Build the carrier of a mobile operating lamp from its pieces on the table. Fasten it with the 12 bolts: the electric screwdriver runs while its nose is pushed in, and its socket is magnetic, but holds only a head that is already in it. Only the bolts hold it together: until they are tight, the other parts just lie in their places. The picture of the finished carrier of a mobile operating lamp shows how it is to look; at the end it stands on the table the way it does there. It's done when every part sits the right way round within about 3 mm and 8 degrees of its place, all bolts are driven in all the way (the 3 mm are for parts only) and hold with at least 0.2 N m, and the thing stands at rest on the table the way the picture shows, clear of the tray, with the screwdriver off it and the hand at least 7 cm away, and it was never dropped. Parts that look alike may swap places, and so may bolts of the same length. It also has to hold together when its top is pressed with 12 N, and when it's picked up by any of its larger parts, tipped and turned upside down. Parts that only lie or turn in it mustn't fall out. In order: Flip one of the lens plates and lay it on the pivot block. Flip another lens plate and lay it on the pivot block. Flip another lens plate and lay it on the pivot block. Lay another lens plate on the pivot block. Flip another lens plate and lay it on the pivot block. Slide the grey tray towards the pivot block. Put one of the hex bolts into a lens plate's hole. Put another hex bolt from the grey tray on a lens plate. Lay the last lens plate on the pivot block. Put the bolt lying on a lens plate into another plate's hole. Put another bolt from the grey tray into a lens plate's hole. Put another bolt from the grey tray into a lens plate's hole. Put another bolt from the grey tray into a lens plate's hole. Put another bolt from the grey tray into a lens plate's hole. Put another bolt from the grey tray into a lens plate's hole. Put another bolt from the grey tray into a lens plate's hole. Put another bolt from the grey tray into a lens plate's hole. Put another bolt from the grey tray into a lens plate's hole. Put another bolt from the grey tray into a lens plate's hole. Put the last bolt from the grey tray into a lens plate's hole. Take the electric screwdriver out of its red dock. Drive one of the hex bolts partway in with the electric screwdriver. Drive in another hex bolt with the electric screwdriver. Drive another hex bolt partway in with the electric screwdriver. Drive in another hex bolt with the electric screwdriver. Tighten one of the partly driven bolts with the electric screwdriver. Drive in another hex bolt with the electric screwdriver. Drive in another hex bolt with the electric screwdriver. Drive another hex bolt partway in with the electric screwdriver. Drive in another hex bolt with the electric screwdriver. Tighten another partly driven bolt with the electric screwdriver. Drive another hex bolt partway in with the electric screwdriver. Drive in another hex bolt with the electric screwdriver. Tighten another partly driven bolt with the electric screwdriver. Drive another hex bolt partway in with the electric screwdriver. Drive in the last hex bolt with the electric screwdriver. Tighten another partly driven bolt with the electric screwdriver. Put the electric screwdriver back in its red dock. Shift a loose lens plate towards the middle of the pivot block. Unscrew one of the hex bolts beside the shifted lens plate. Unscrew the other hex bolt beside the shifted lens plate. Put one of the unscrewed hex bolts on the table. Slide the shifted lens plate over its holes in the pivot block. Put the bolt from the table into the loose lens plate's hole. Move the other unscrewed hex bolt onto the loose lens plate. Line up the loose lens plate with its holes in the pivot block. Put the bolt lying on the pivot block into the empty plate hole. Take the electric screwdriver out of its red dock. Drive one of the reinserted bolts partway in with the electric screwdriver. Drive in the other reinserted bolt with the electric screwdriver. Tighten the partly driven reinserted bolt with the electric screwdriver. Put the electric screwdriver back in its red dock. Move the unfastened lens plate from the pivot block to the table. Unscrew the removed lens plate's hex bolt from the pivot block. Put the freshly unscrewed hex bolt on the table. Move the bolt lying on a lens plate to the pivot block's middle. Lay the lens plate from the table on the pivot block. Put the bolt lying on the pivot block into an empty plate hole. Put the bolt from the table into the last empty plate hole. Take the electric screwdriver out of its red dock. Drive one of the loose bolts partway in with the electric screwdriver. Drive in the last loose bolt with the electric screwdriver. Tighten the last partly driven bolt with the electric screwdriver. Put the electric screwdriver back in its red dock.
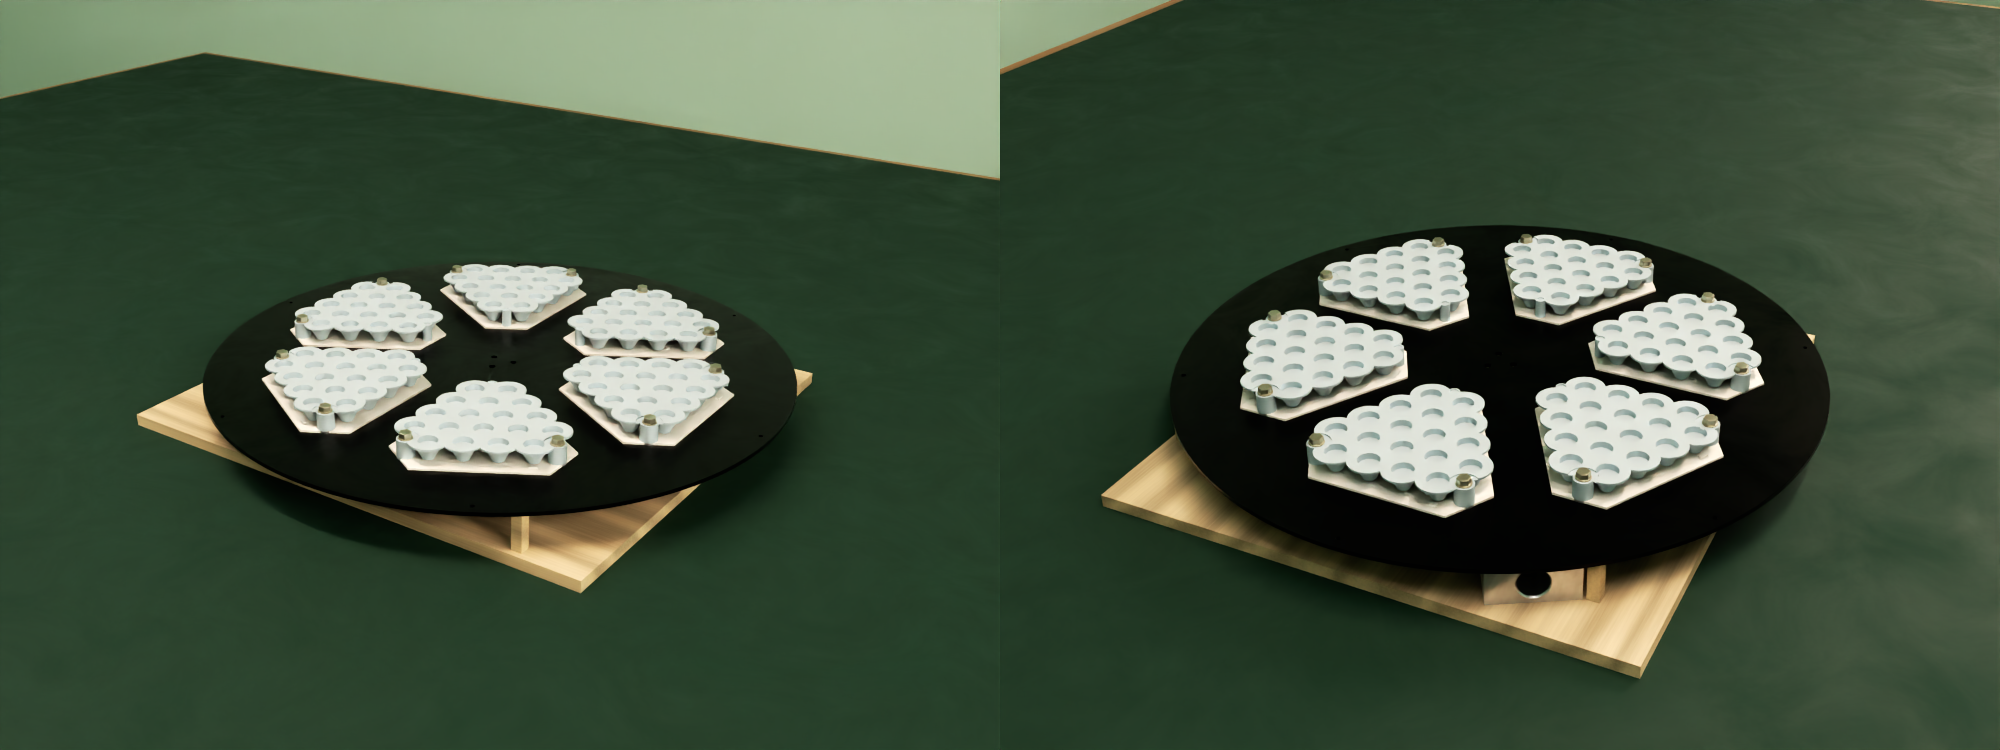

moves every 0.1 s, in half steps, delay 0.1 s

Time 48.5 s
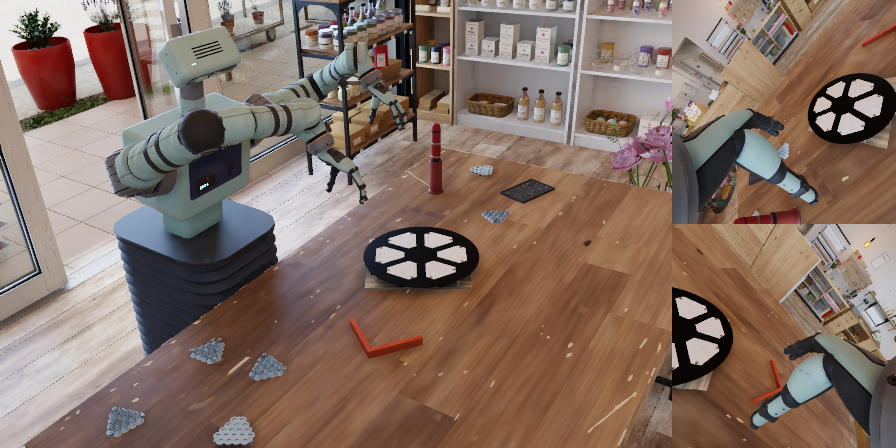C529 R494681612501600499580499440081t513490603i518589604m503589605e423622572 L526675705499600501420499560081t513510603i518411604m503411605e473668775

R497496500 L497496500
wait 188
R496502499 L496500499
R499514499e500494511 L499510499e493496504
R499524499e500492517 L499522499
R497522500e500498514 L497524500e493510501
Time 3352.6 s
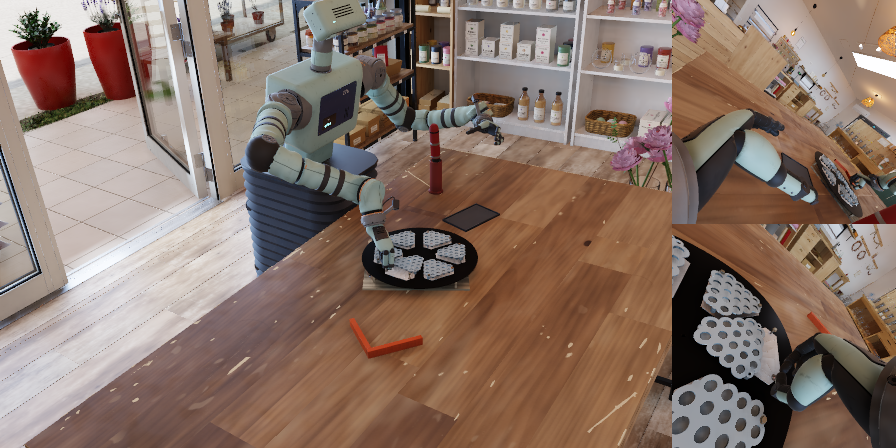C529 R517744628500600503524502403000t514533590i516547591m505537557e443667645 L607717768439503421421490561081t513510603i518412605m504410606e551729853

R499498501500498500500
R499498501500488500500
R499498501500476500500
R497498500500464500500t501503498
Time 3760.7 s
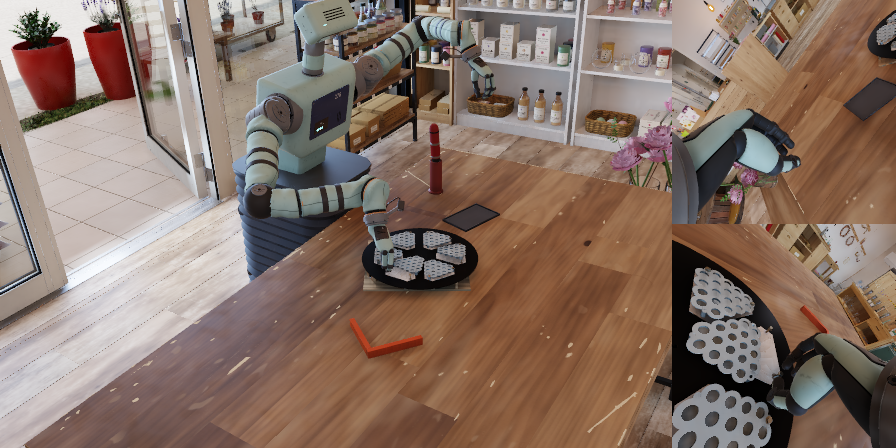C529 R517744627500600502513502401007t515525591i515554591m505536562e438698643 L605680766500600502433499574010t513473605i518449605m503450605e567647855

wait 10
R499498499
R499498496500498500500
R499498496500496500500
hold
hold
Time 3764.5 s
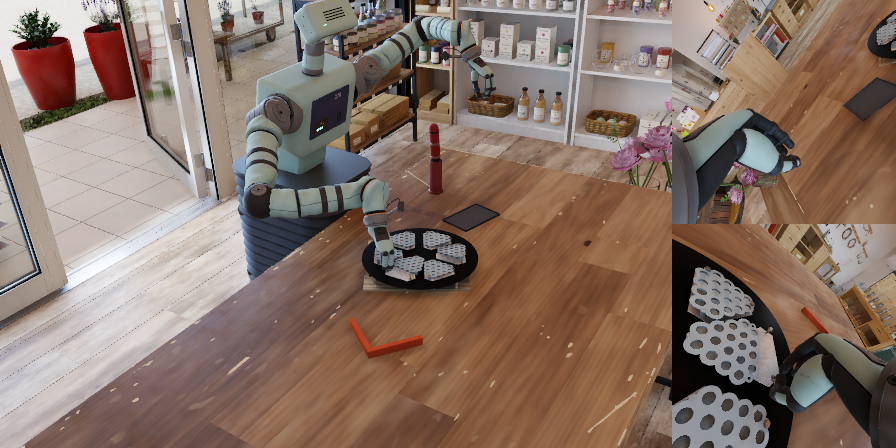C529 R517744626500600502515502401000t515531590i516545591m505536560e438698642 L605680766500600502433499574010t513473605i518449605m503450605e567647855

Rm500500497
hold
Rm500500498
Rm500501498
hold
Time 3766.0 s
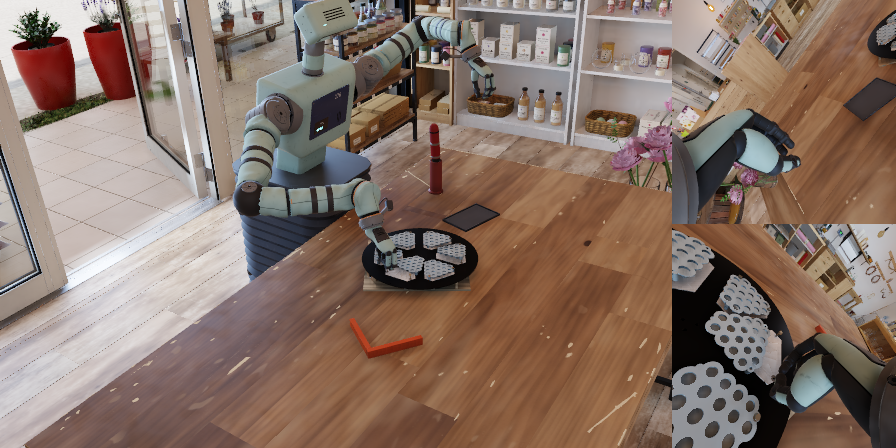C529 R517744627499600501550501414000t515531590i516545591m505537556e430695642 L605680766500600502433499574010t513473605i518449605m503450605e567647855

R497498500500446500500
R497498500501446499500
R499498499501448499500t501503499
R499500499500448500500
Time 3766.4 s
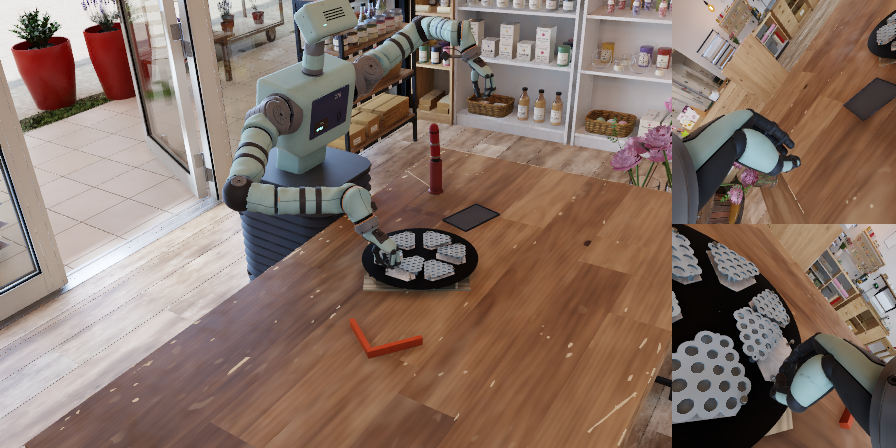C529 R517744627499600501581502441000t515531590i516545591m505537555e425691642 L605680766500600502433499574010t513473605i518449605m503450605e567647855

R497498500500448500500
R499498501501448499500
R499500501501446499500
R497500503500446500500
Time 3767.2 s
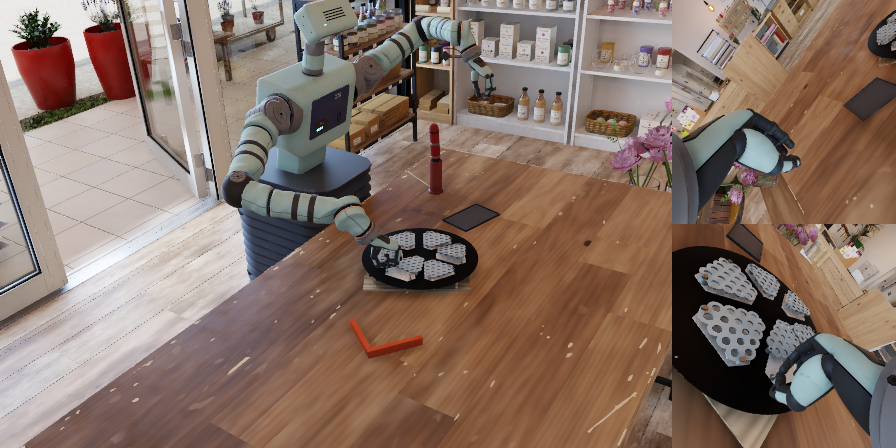C529 R516744626499600499598502518000t515532590i516546592m505537555e427689641 L605680766500600502433499574010t513473605i518449605m503450605e567647855

R497500503500448500500
R497500503500448500500
R497500503500446500500
R497500503500448500500
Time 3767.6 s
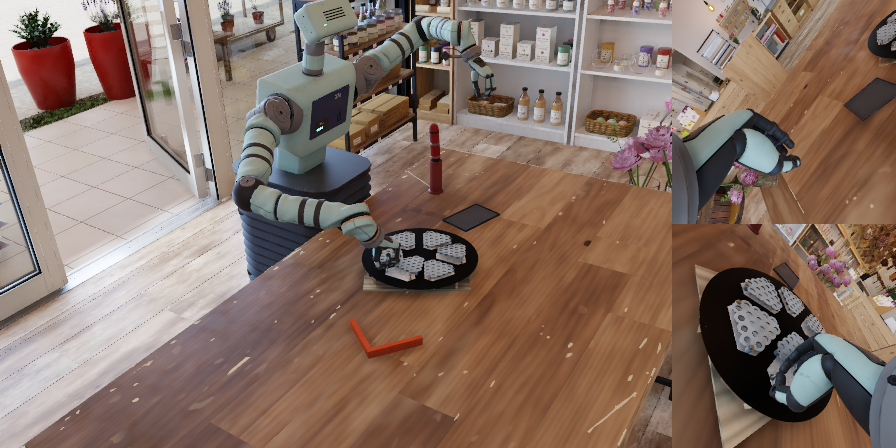C529 R516744626499600499583501556000t515531590i516546592m505537555e434693641 L605680766500600502433499574010t513473605i518449605m503450605e567647855

R497500503501458501500
R497500500500470503500
R497500500499484501500
R497500500t500502499
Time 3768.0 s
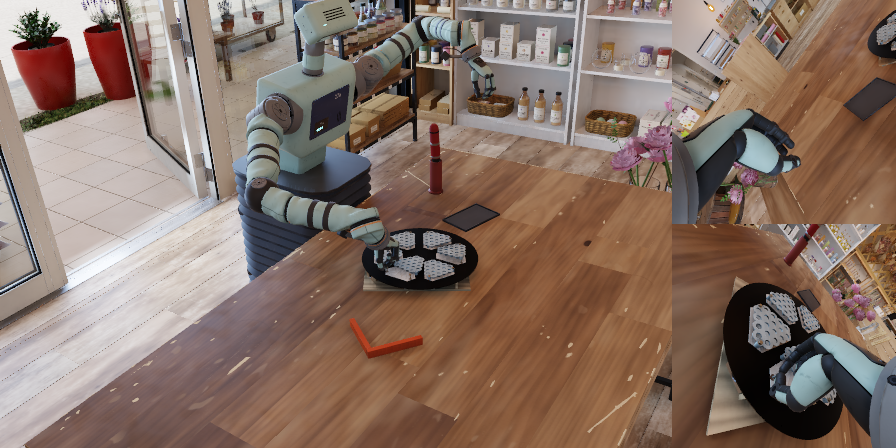C529 R516744626499600499567502574000t515532590i516546592m505537555e440693641 L606680766500600502433499574010t513473605i518449605m503450605e567647855

hold
hold
hold
hold
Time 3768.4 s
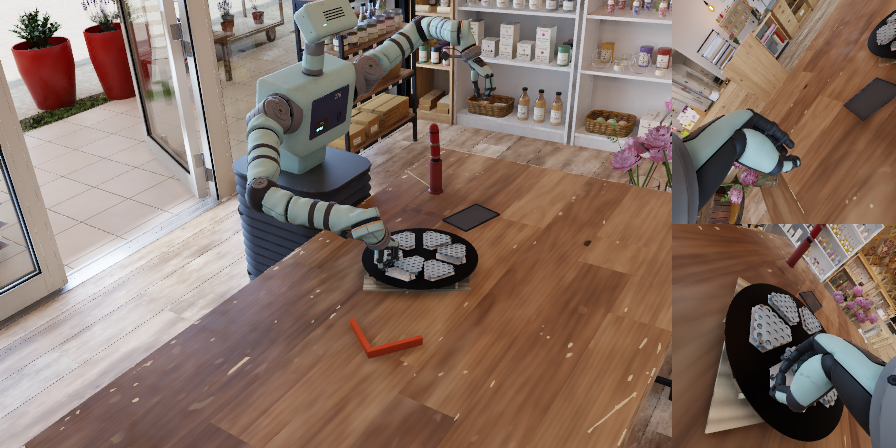C529 R516744626499600499567502574000t515532590i516546592m505537555e440693641 L605680766500600502433499574010t513473605i518449605m503450605e567647855

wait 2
R494498497
hold
R494500497
hold
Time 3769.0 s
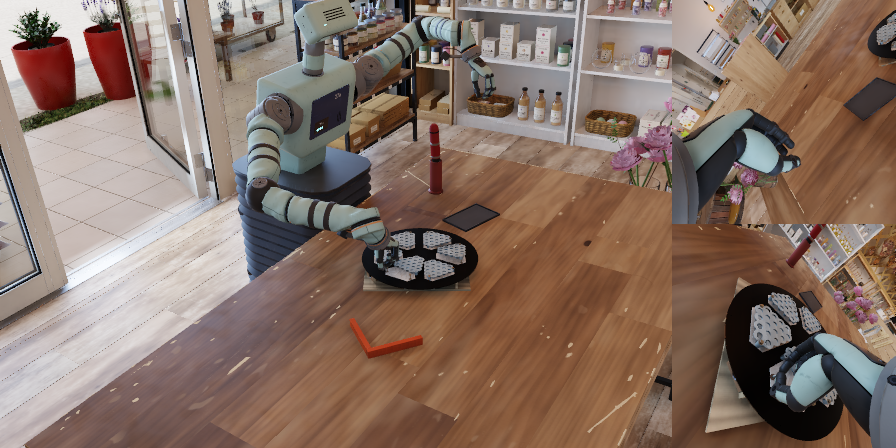C529 R516744625499600499567502574000t515532590i516546592m505537555e440693641 L606680767500600501433499574010t513473605i518449605m503450605e567647855

hold
hold
hold
hold
hold
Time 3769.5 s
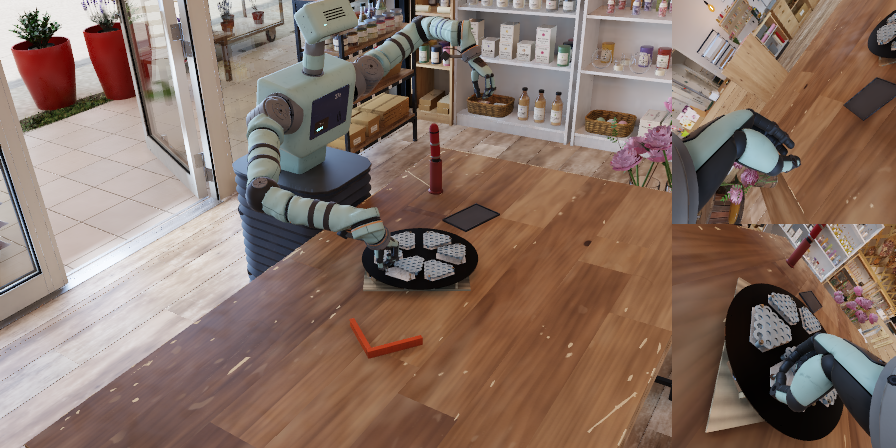C529 R516744625499600499567502574000t515532590i515546592m505537555e440693641 L606680767500600501433499574010t513473605i518449605m503450605e567647855

hold
Ri501496498
hold
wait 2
Ri500497499
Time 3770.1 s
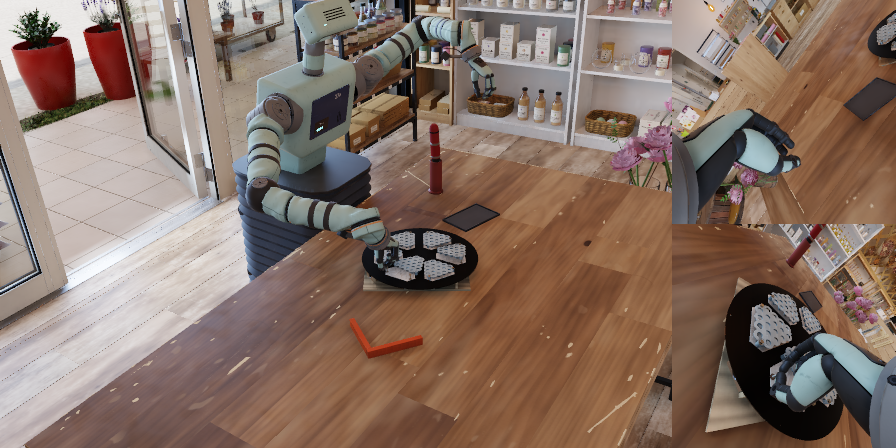C529 R516744625499600499567502574000t515532590i516546592m505537555e440693641 L606680767500600502433499574010t513473605i518449605m503450605e567647855

R496498499t500501500i500499500
R497498500t500499500i500501500
Rt500498500i500502500
Rt500497500i500503500
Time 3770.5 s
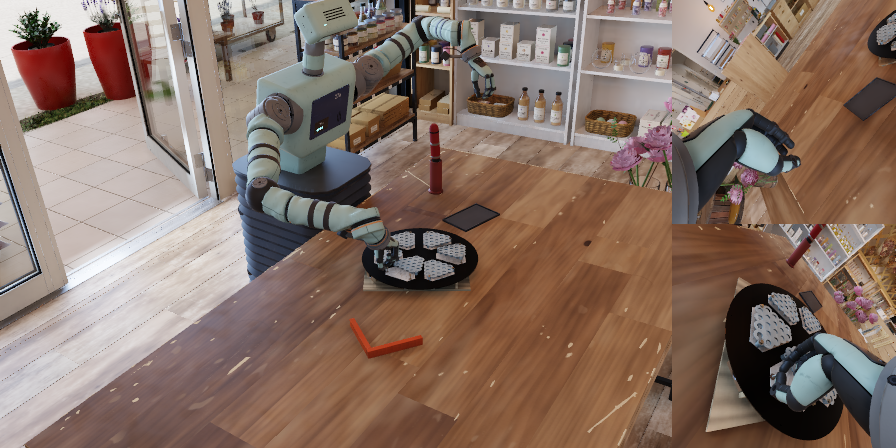C529 R515744625499600498567502574000t515532590i516547592m505537555e440693641 L605680766500600502433499574010t513473605i518449605m503450605e567647855

Rt500496500i500503500
R499498501t500494500i499506500m500500502
Rm500499504
Rm500500505
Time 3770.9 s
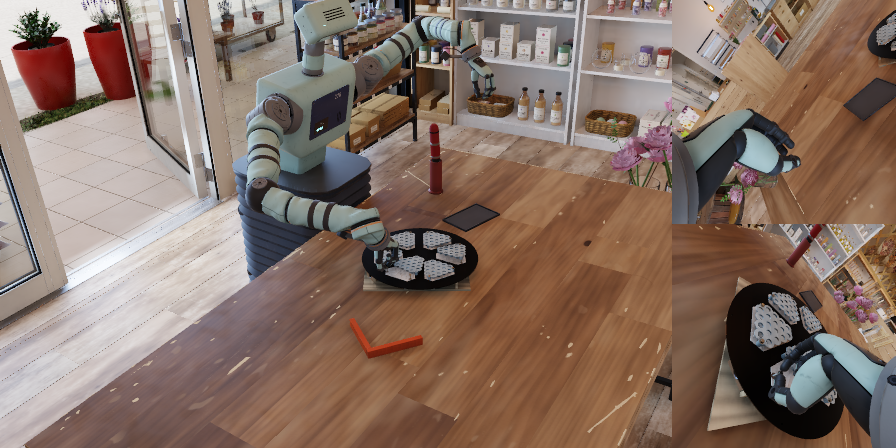C529 R515744625499600499567502574005t515527590i515552592m505537556e440693641 L605680766500600502433499574010t513473605i518449605m503450605e567647855

Rt500499501m500500504
Rm500500503
hold
hold
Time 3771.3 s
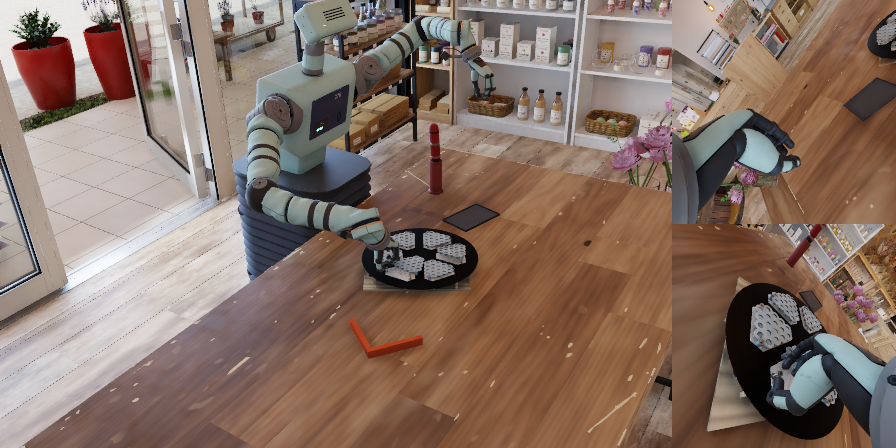C529 R515744625499600499567502574007t515525591i515554592m505536562e440693641 L605680766500600502433499574010t513473605i518449605m503450605e567647855

Rm500500501
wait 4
R499496501500502500500
R499496501500516500500
R499498501500534500500
R499498501500552500500
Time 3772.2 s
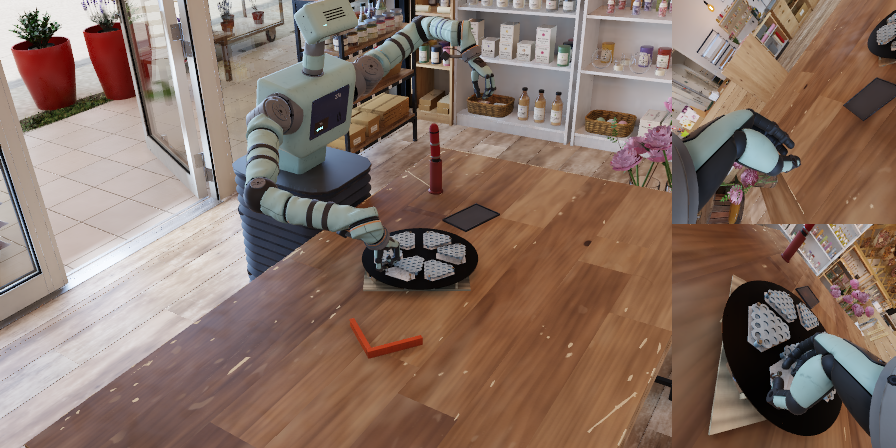C529 R516744625498600499577502564007t515525591i515554592m505536562e437693641 L606680766500600502433499574010t513473605i518449605m503450605e567647855

R497496500500566500500
R497496500500572497500
R497496500500574497500
R497496500500574500500
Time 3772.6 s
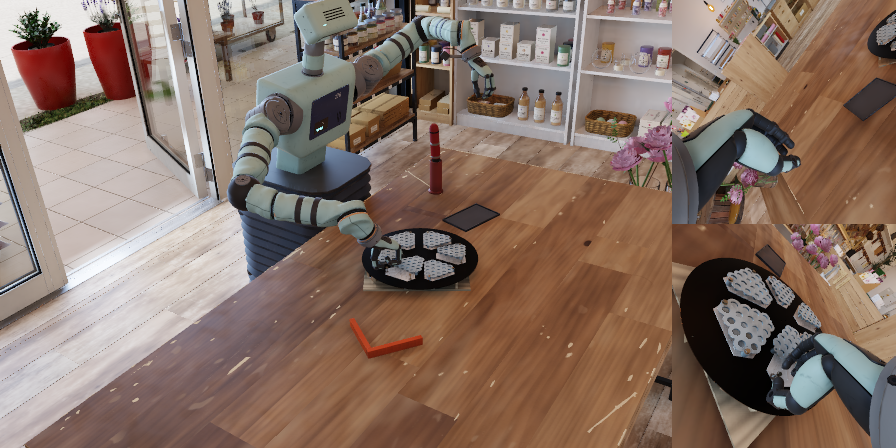C529 R516744626498600500599502516007t515525591i515554592m505536562e427689641 L605680766500600502433499574010t513473605i518449605m503450605e567647855

R497498503500574500500
R497498503499574499500
R499498501499574499500
R500496500500574500500
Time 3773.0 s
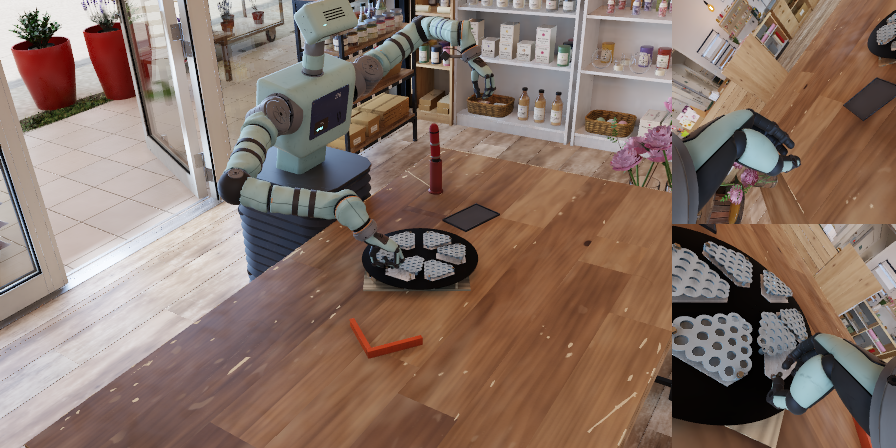C529 R516744627498600501592502460007t515525591i515554592m505536562e424686641 L605680766500600502433499574010t513473605i518449605m503450605e567647855

R499496499500574500500
R497496500499574499500
R497498503499572499500
R499498501500560500500
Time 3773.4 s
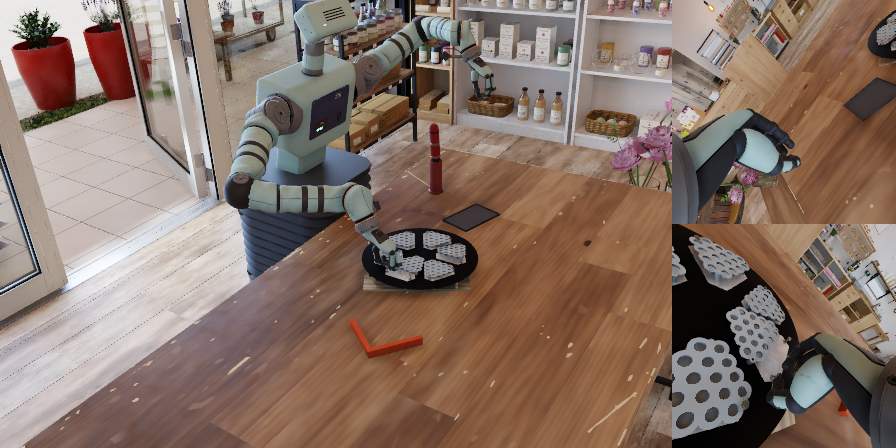C529 R517744627500600502557501418007t515525591i515554592m505536562e429691641 L605680766500600502433499574010t513473605i518449605m503450605e567647855

R497498500499542501500
R497498500499522501500
hold
hold
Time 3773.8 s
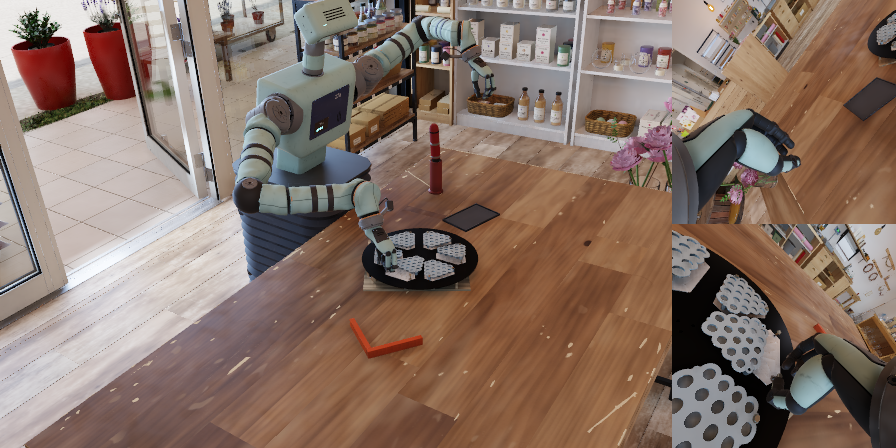C529 R517744626500600501539501408007t515525591i515554592m505536562e432693641 L605680766500600502433499574010t513473605i518449605m503450605e567647855

hold
hold
hold
R499496501
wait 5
Rt500503500i501496500
Rt500504500i501495500
R499496504i501495500
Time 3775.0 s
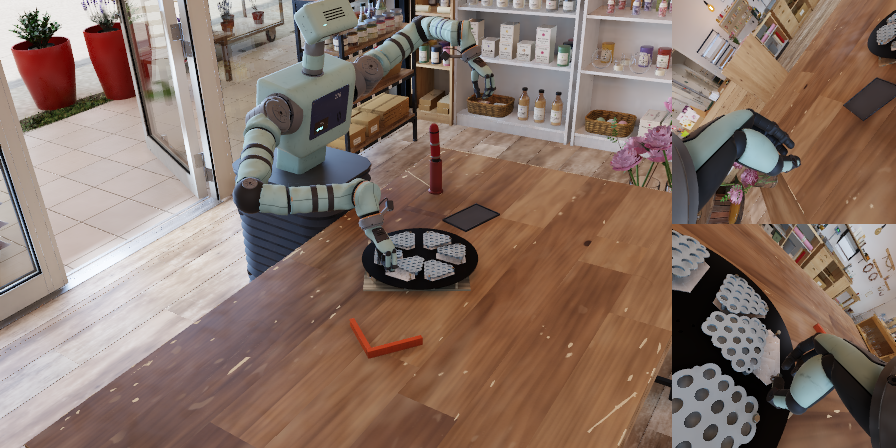C529 R517744626500600501539501408004t515527591i515551592m505536562e432693641 L605680766500600502433499574010t513473605i518449605m503450605e567647855

Ri500495500
R499498501t500502500i500495500
Rt499502500i500495500
Rt500503500i501495500
